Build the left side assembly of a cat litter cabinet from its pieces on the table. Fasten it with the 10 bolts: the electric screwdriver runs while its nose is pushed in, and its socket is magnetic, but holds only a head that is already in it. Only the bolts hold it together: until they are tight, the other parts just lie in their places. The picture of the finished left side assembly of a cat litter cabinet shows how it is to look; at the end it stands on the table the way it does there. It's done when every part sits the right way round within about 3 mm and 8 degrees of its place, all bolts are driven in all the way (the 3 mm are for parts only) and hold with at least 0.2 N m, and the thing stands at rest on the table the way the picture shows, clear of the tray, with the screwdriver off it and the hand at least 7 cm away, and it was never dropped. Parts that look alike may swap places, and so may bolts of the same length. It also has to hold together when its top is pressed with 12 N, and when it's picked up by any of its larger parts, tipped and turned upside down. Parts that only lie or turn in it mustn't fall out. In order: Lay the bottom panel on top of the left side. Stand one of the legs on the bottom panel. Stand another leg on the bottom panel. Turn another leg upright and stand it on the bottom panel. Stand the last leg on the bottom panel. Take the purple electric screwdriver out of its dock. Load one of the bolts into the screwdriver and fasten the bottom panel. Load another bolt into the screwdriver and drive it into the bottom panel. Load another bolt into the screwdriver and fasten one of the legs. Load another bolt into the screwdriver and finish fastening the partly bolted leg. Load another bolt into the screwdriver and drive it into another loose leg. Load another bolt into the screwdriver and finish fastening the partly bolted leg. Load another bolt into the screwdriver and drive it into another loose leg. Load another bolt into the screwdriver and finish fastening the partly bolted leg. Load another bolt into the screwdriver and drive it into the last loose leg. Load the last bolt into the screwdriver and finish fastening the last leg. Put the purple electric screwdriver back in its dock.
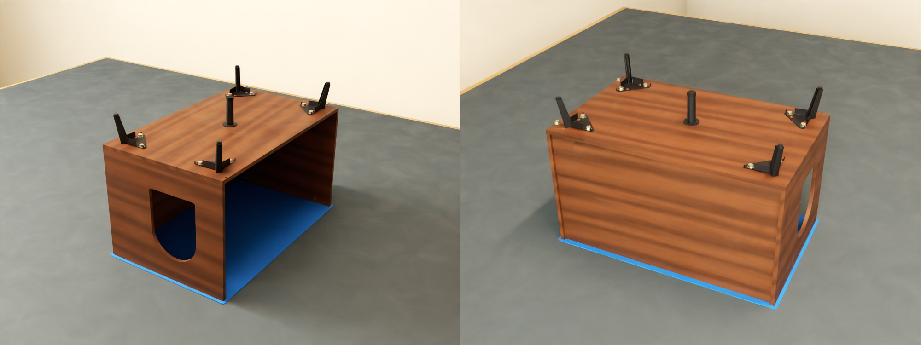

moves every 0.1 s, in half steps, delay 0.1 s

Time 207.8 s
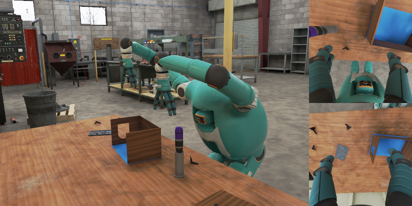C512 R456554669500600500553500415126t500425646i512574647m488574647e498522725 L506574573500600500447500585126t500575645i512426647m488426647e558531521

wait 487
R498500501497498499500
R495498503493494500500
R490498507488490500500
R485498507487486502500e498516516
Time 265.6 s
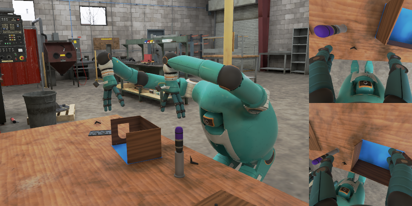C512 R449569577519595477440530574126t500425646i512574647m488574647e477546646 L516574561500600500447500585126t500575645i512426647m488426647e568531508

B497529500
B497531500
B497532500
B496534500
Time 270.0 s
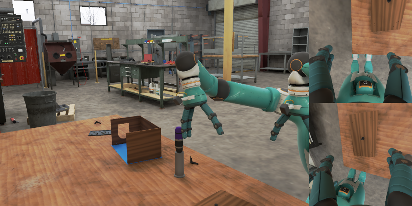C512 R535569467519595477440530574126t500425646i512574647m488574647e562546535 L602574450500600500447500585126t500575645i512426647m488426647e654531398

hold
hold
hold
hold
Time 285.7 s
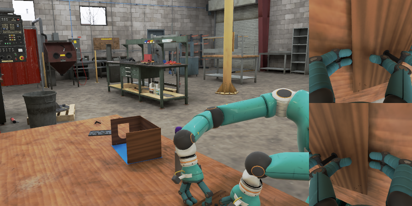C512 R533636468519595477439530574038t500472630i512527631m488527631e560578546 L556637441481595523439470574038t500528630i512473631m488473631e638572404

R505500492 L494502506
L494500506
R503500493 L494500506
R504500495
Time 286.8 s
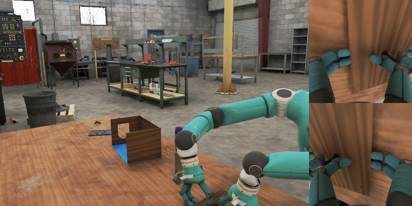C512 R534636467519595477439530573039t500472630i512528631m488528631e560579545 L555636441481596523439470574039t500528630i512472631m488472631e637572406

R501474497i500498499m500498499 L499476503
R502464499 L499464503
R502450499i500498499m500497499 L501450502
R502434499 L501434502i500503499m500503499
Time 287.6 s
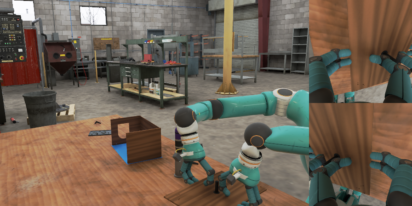C512 R534614467519595477439530573039t500472630i512528630m488527631e559569545 L555614441481596523439470574038t500528630i512473631m488473631e637562405

R502406499i500497500 L497406502
R502406499 L497406502
R502406499 L498406504i500502499
R505404497 L499406503500502500500
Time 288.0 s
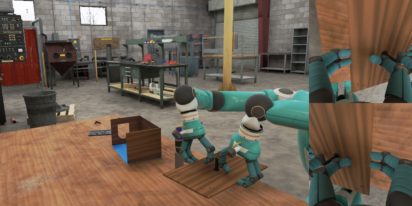C512 R534594467519595477439530574038t500472630i512527631m488527631e559560543 L554595441481596523439470574038t500528630i512473631m488473631e637552407

R508408497500504500500i500497499 L502406499500506500500
R518418498500510500500 L505414497500512500500m500503499
R533432503500520500500 L510430493500520500500
R545450507500528500500 L515452493500528500500i500503499
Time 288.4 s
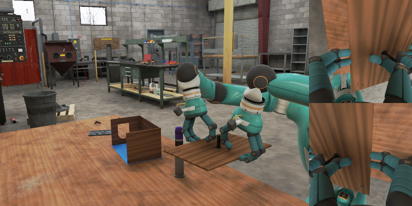C512 R536576467518595476443530577038t500472630i512527631m488527631e561550540 L555576440482596524444471577038t500528630i512473631m488473631e636543411

R552472507500532500500 L515474493500534500500
R555488505500534500500i500497499 L513490491500536500500
R557496503502536499500m500497500 L515496493500536500500
R557496503499536498500 L517498494500536500500
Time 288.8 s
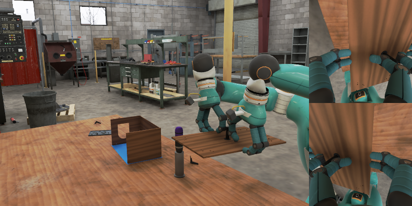C512 R546571469511596472463530588038t500472630i512527631m488527631e560548548 L559571438489596527464471589038t500528630i512473630m488473631e636540413

R559496502499534498500m500497499 L517500494500536500500
R558498501499534498500 L516500495500536500500
R558498498500536500500m500497499 L515500497500536500500
R557498496500536500500 L517498501500536500500
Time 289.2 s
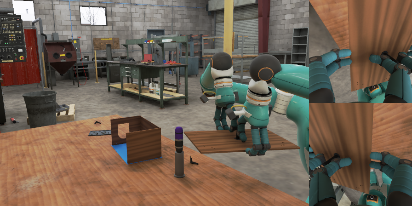C512 R558571469504595470487530594038t500472630i512527631m488527631e560547554 L562571436496596529488471595038t500528630i512473630m488473631e635540413

R557500496499534498500e504482502 L516500502500536500500m500503499
R557500496499534498500 L517500504500536500500
R556498495500536500500 L516500506500536500500
R557498492500536500500 L518500505499536498500
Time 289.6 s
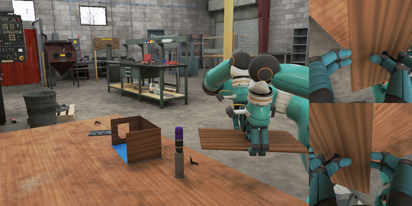C512 R570571469496595470512530595038t500472630i512527631m488527631e561544555 L566571436503596529512471595038t500528630i512473630m488473630e635540414

R556498490500534500500 L518498505500536500500
R556500490500534500500i500498499 L517498508500536500500e498490508
R555500488499536498500e510476467 L517498508502536499500
R552498488499536498500 L518498510500536500500e501484509
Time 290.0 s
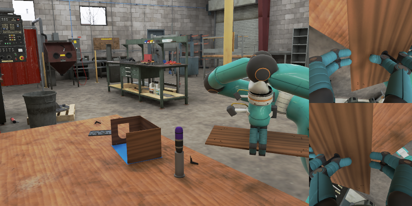C512 R582571467489595472535530589038t500472630i512527630m488527631e562540550 L570572437511596527536471589038t500528630i512473630m488473630e634540415

R551496486500536500500e514470460 L518496512500536500500e503480505
R551502486500536500500 L520500513500536500500
R548498483498534501500 L520494513500536500500e506478501
R543506486500532500500m500497499 L519506511501532497500i500503500
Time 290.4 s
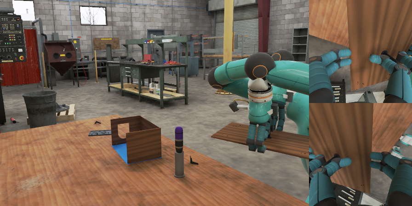C512 R593571465482595476557530576038t500472630i512527630m488527631e565534542 L573571439517596523558471576038t500528630i512473630m488473630e635536417

R533500488500524500500 L517498511500524500500e506484501
R521500491500516500500 L513502508500518500500
R508498495
hold
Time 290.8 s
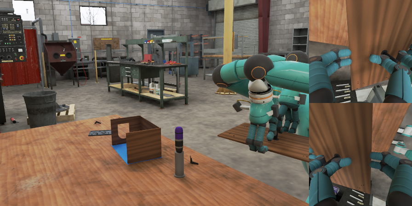C512 R599571463478595479568530567038t500472630i512527630m488528631e568532534 L576571440521596520569471566038t500528630i512472631m488473630e636534417

hold
Ri500497500
Li500504499
Rm500496498
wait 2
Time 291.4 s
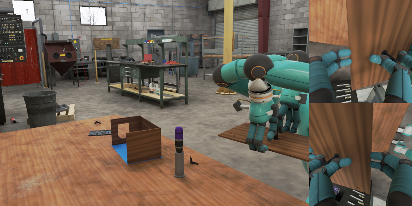C512 R600571463478595479568530567038t500472630i512527631m488527631e568531534 L576571440521596520569471566038t500528630i512473631m488473630e636534417

Li500504498
R497500499500502500500m500497499
hold
Ri500497499
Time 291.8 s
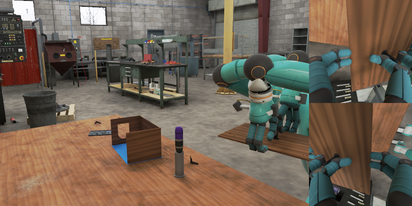C512 R600571463479595479568530567038t500472630i512527631m488527630e568531534 L576571440521596520569471566038t500528630i512473630m488473630e636534417

hold
Lm500502500
Rm500497500
Li500503499
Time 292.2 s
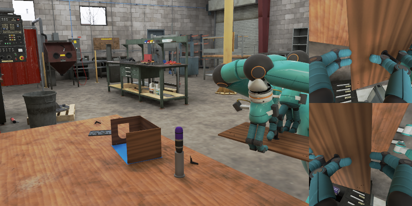C512 R600571463479595479568530567038t500472630i512527630m488527630e568531534 L576571440521596520569471566038t500528630i512473630m488473630e636534417

hold
hold
Ri500498500
hold
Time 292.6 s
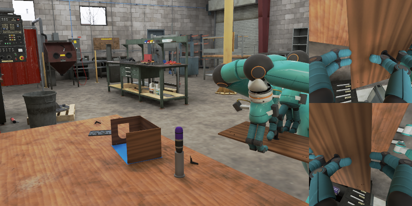C512 R600571463479595479568530567038t500472630i512527630m488527631e568531534 L576571440521596520569471566038t500528630i512473630m488473631e636534417

Li500503500
hold
hold
Ri500498499 Li500504499
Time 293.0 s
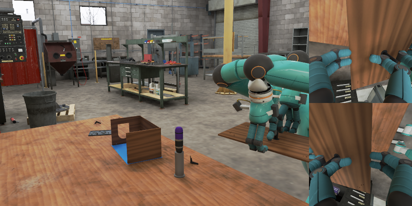C512 R600571463479595479568530567038t500472630i512527631m488527631e568531534 L576571440521596520569471566038t500528630i512473631m488473631e636534417

hold
Rm500497499
hold
Rm500496498
R496498498
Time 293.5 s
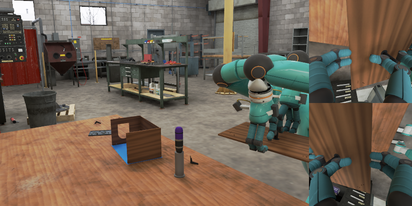C512 R600571463479595479568530567038t500472630i512527630m488527631e568531534 L576571440521596520569471566038t500528630i512473631m488473631e636534417

hold
Rm500497499
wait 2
Li500504498
hold
Ri500498500
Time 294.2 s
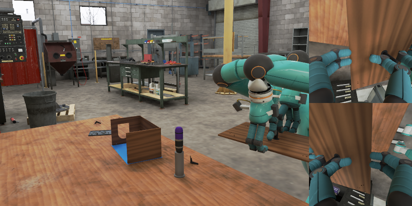C512 R600571463479595479568530567038t500472630i512527630m488527630e568531534 L576571440521596520569471566038t500528630i512473631m488473631e636534417

hold
hold
Li500504499
hold
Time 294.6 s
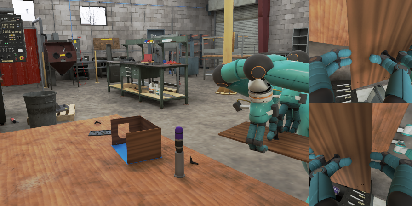C512 R600571463479595479568530567038t500472630i512527631m488527630e568531534 L576571440521596520569471566038t500528630i512473630m488473631e636534417

hold
hold
hold
hold
Lm500503499
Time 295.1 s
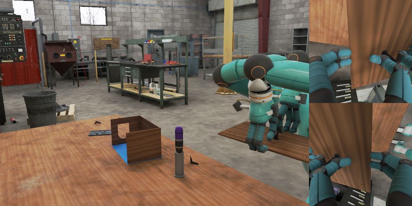C512 R600571463479595479568530567038t500472630i512527631m488527630e568531534 L576571440521596520569471566038t500528630i512473630m488473631e636534417

Rm500496500
hold
hold
Rm500496499 Li500504500
Ri500497499
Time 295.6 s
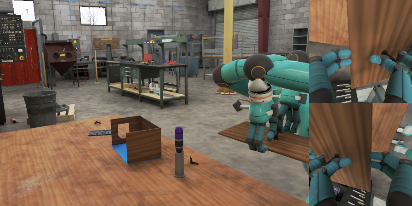C512 R600571463479595479568530567038t500472630i512527631m488527631e568531534 L576571440521596520569471566038t500528630i512473630m488473631e636534417

hold
hold
Lm500502499
Rm500496498
hold
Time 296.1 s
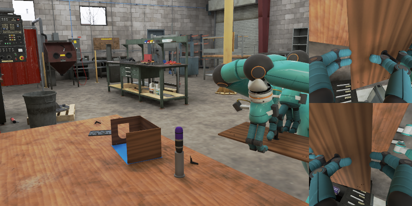C512 R600571463479595479568530567038t500472630i512527631m488527631e568531534 L576571440521596520569471566038t500528630i512473631m488473631e636534417

Li500504499
hold
Ri500497499 Li500504498
hold
